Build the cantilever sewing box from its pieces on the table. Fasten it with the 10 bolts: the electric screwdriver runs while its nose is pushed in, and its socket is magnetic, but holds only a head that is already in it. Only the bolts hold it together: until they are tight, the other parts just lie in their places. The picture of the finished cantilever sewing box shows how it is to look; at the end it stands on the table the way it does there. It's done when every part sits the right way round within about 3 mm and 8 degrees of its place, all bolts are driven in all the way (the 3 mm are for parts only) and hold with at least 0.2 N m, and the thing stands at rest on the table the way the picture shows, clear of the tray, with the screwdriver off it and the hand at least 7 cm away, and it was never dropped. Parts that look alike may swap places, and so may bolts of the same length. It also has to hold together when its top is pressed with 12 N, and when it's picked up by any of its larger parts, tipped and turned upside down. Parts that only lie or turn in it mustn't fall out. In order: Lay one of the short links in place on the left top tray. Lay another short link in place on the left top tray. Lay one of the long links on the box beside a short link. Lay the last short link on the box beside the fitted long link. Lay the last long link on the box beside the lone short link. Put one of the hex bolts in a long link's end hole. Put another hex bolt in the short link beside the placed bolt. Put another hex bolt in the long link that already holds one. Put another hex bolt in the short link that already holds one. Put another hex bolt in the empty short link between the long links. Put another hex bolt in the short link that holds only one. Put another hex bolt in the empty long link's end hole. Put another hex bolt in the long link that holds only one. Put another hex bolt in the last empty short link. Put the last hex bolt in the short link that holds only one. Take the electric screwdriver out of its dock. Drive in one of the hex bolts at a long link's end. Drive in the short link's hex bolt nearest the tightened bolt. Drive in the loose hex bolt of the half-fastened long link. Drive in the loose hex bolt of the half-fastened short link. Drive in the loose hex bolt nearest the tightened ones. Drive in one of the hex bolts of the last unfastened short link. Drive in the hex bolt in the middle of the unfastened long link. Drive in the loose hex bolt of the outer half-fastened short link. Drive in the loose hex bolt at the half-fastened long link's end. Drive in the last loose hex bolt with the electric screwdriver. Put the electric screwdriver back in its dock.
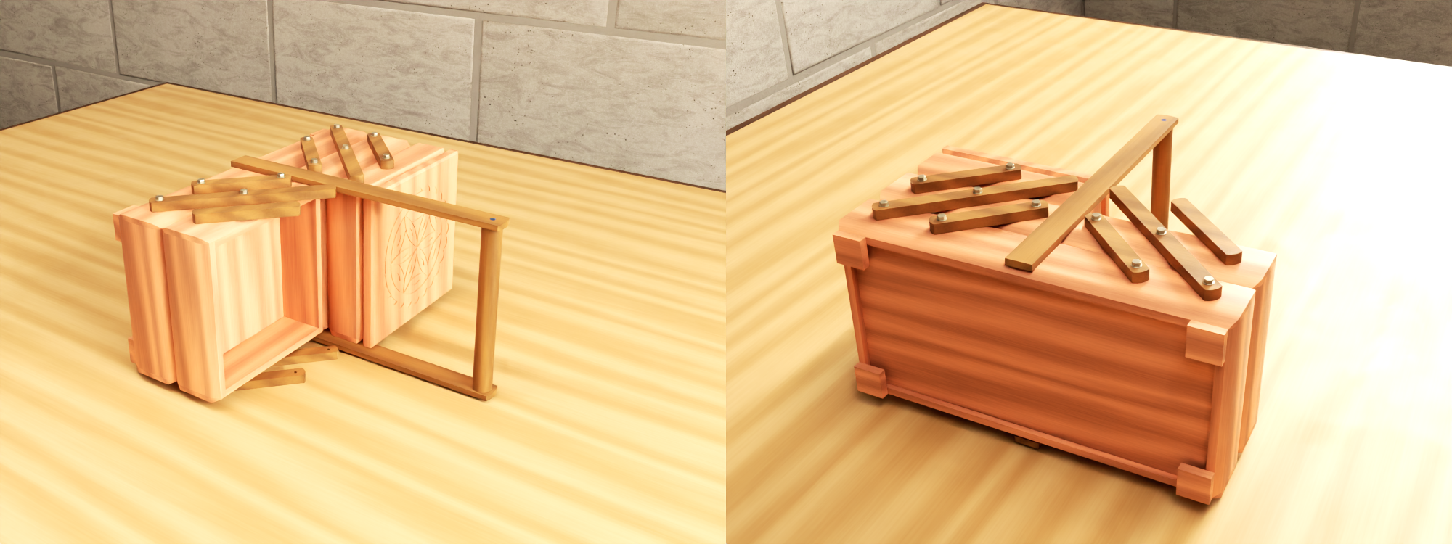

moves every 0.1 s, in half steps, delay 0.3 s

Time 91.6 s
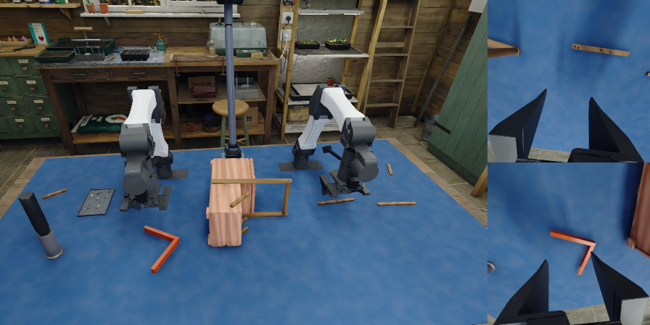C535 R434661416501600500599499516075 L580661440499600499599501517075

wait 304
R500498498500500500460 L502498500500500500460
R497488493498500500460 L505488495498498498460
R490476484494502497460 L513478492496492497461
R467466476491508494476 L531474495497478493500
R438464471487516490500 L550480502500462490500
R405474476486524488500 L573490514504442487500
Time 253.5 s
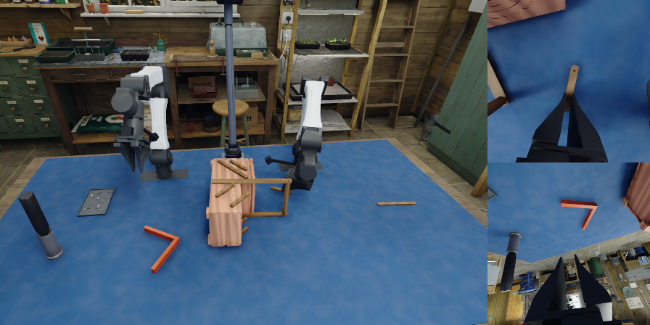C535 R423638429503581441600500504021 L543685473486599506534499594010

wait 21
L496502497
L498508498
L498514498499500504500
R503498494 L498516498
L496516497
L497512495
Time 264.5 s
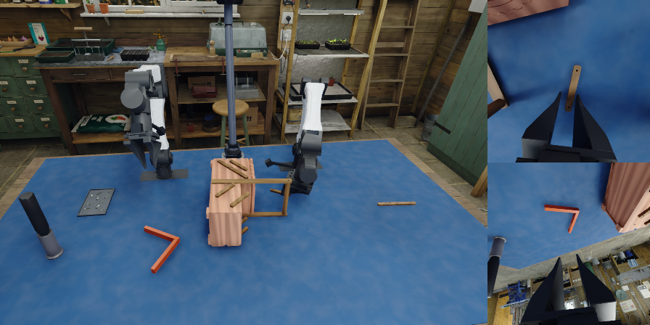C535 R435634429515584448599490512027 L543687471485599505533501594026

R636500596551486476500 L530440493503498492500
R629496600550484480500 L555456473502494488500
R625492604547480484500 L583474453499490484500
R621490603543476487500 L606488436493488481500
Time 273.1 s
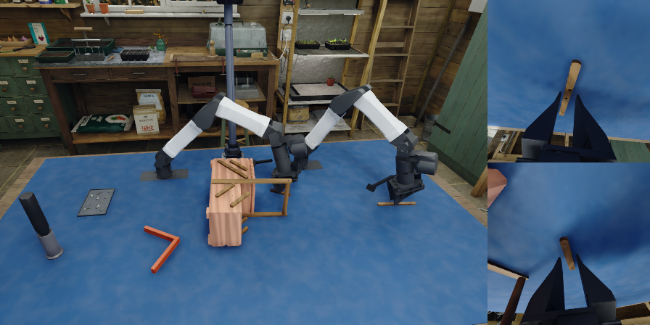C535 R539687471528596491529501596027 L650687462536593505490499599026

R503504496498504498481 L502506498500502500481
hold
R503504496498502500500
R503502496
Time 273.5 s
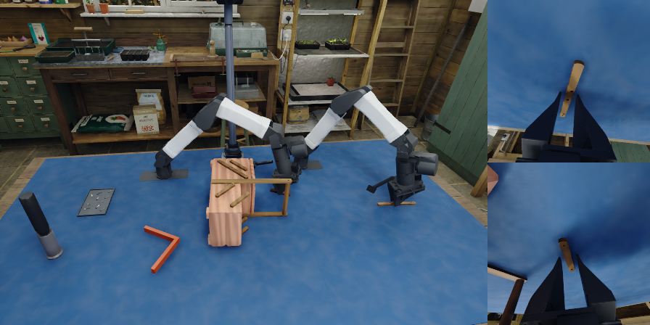C535 R540688471528595491530500596027 L651688462537593504490500599026

hold
R501502496498502500496
hold
hold
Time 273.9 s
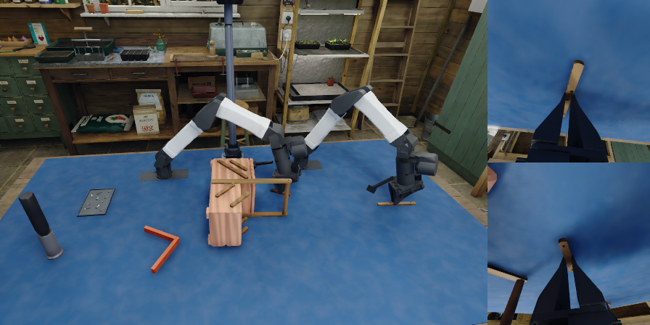C535 R540688471529595490530501595010 L651688462537593504490500599011

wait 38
R501496496
R501476496
R501452494498504498500
R497426491500504498500
R486406488501508496500
R472388483503512492500
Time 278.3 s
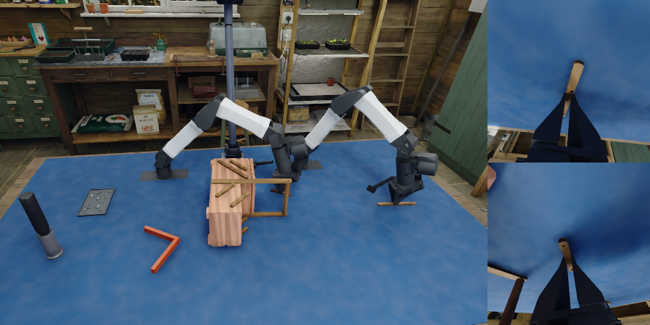C535 R540687470530595490530501595010 L651688462537593504490500599011

R455376480504518490500
R443368478504520487500
R435366477505524485500
R423372477505526483500
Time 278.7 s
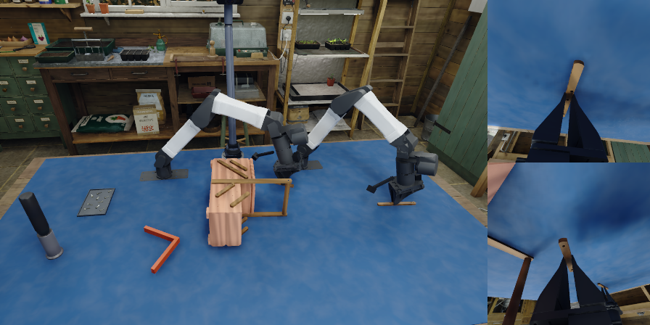C535 R540674468534593488533500594010 L651688462537593504490500599011

R411384475505528485500
R397398473506528489500
R386420467509528497500
R372456463511526510500
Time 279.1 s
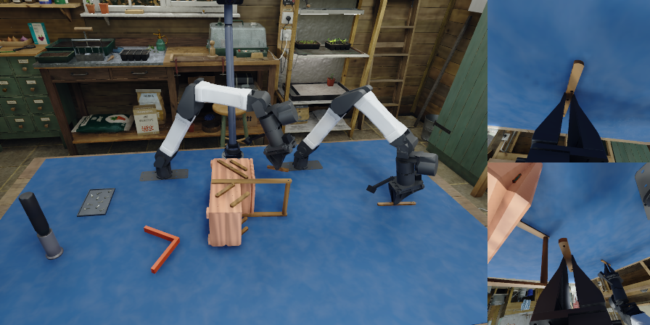C535 R532653463542589484543496590010 L651688462537593504490500599011

R359486460513524522500
R348506461513520533500
R347510469512516536500
R355506480509510534500
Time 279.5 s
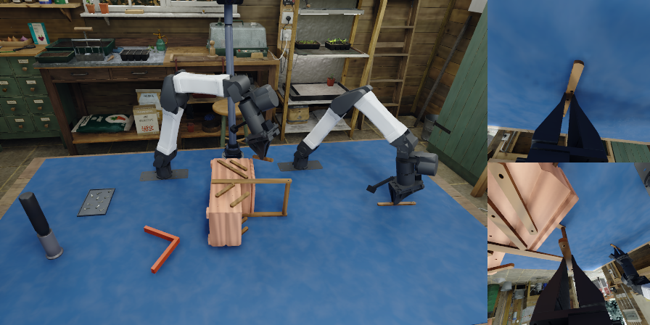C535 R516641456543588479555493583010 L651688462537593504490500599011

R377506494504504527500
R413516500
R449528500
R478532496
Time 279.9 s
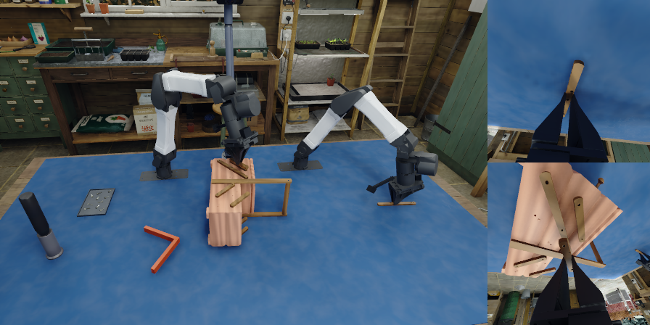C535 R498642450530593479564496577010 L651688462537593504490500599011

R495526493496498499500
R502518488
R504514488
R504510487
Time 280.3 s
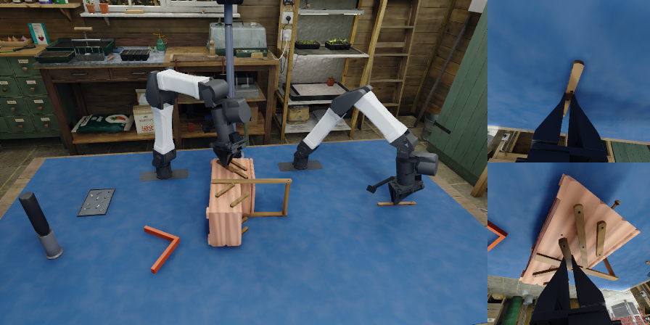C535 R487646451521596482565501576010 L651688462537593504490500599011

R504508488
hold
hold
hold
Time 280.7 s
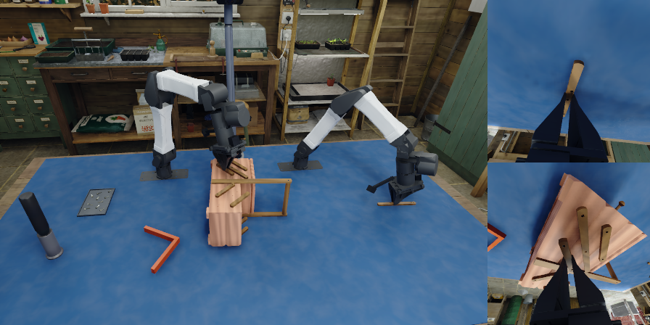C535 R486648450521596481565501576010 L651688462537593504490500599011

hold
hold
hold
hold
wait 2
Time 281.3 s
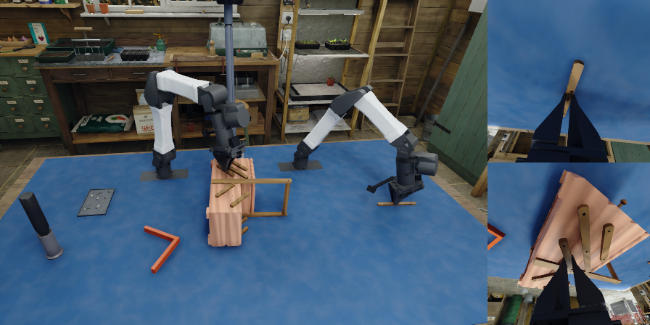C535 R487649449522596480565501576010 L651688462537593504490500599011

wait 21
R503502496
R503506496
R503508496
R503508496
hold
R503504494
R503504494
R503506496
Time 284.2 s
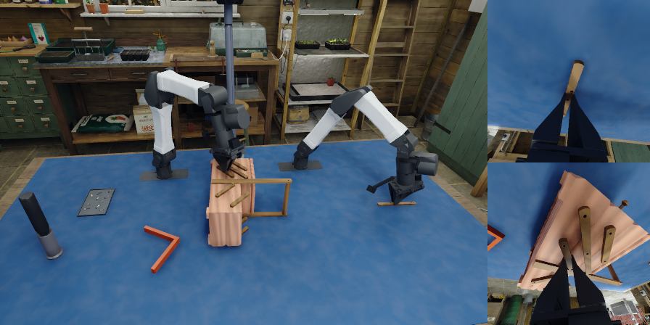C535 R487650450522596481565501576010 L651688462537593504490500599011

hold
R503502496
hold
hold
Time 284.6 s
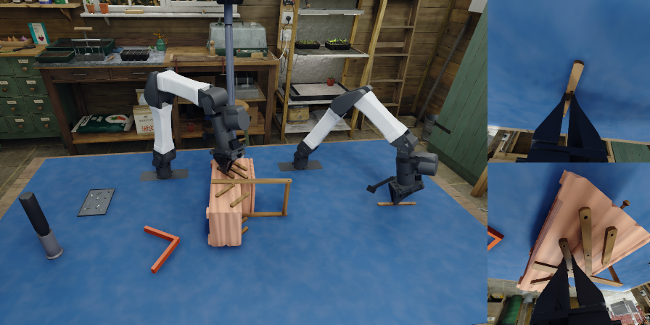C535 R487651450522596480565501576010 L651688462537593504490500599011

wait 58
R503500496498500500514 L500504498
R503500496498500500511 L500490498
L498470498498502502500
R501498496 L489446492497506504500
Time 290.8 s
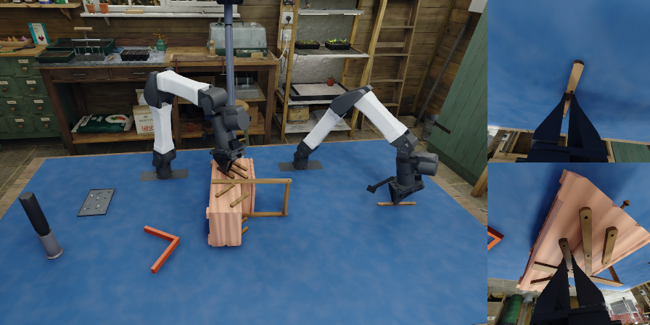C535 R487651450522595480565501576010 L651688462537593504490500599011

R499494496 L470426487497512506500
R499486496 L435422475496526513500
R496476497 L398430467492540521500
R494464499 L367442460491552529500
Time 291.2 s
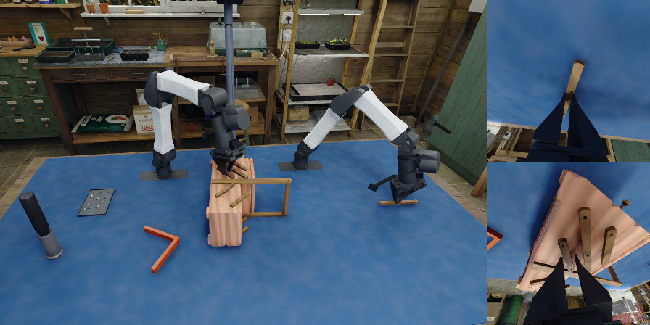C535 R487651450523595480565500576021 L651683460538593502491502600011

R491454503499498504506 L349450457489560533500
R491450505501496504500 L340454459486564534500
R493448507501492506500 L335456467484566534500
R505460507497476506497 L334452474482566534500
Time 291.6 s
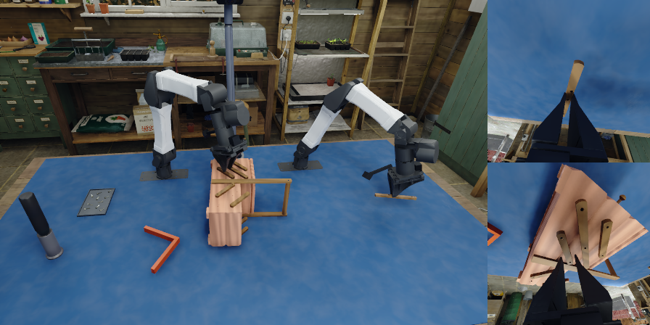C535 R488647449525595479565500576021 L640672454532594492507506600011

R524478504491458503500 L335450481482568534500
R538492502484438499500 L336450489482568534500
R551500496474424496500 L336452499482568534500
R566500491469414491500 L336452511482568534500
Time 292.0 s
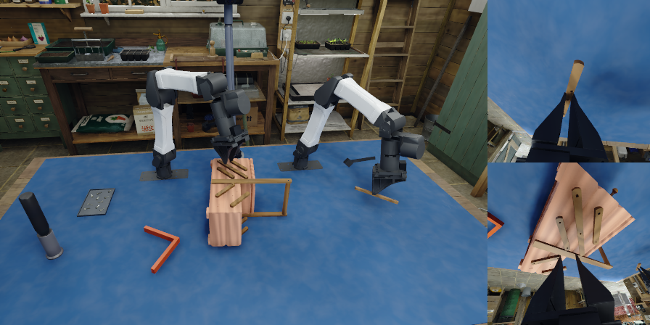C535 R489640448526594478563501578024 L620666449517596479532515594011

R577502488463410488500 L338452522480568535500
R585500488460408487500 L341450530480568535500
R591498489458408487500 L344448537478566535500
R592496493456408487500 L355448543478562533500
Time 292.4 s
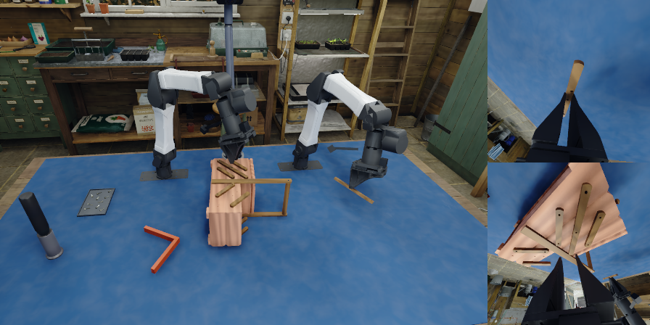C535 R495640450533592480533509594024 L595659447493594467559530575011

R594492497454408486500 L369452547481556531500
R595490502452408486500 L391458545483548528500
R596484506450410484500 L412466540488540524500
R598478508448412481500 L438474530491530519500
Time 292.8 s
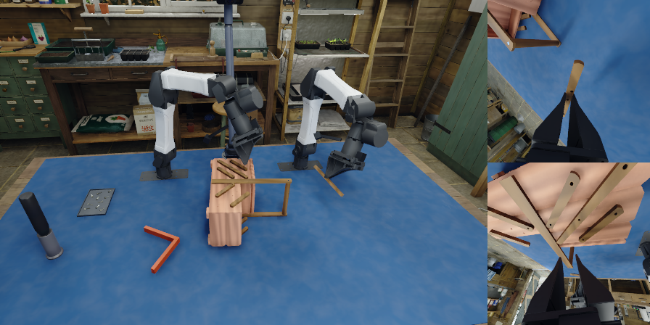C535 R504641450543588481499522597024 L576652451472589464572544553011

R599474514446414481500 L458484521494520513500
R600470519442414480500 L476490512496512510500
R601468525442416480500
R600466533441416478500 L491496505
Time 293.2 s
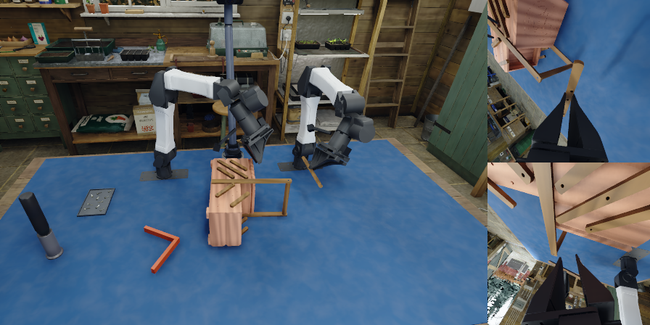C535 R517642452555582484459544580024 L561647456455582465576556533011

R599464541439418478500
R596470546441422478500
R593474548443428478500
R588480541451440480500
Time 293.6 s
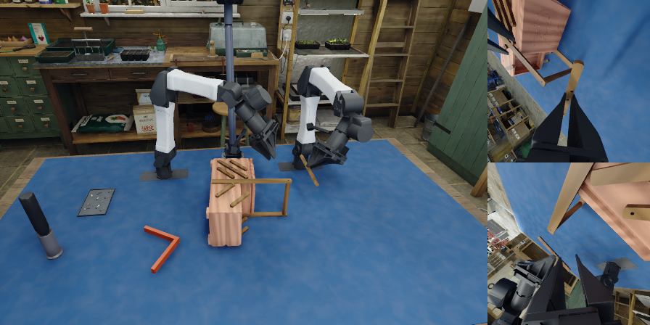C535 R529640457566575489437562547024 L559646457452581466576558530011

R586488531459452481500
R572494518470468483500
R558498508
R542502503
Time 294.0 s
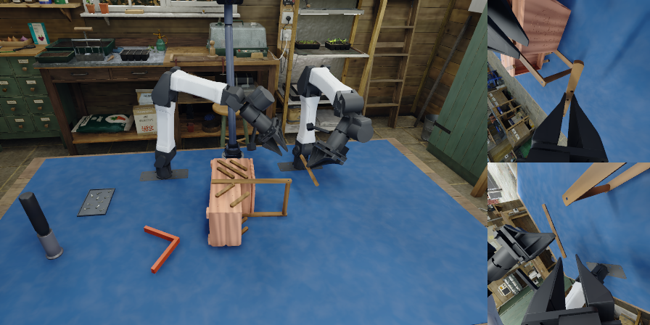C535 R541639464573568495433574509024 L559646457452581466576558530011

R532502503493494493500
R523502506
R519500507
R515496505
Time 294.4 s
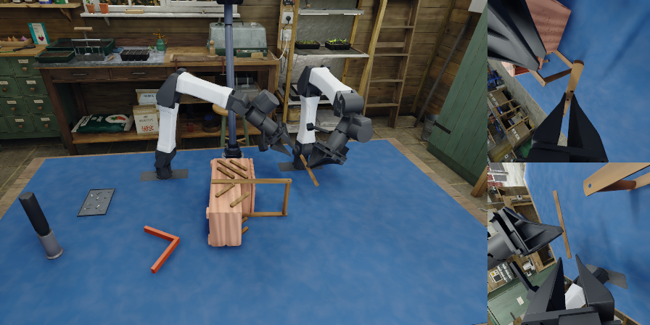C535 R548640465577564496436577496024 L559646457452581466576558530011

hold
hold
hold
hold
